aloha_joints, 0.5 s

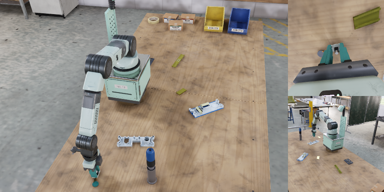R joints 87 67 -3 78 5 35 -97, 12 -597 18, 0 0 -100, -7 100 0, 26. Camera 523 -1309 1183, -24 72 -65, 96 27 -5
[1.517, 1.177, -0.056, 1.357, 0.093, 0.611, -1.688, 0.27]

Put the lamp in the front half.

[1.519, 1.177, -0.054, 1.357, 0.090, 0.612, -1.694, 0.00]
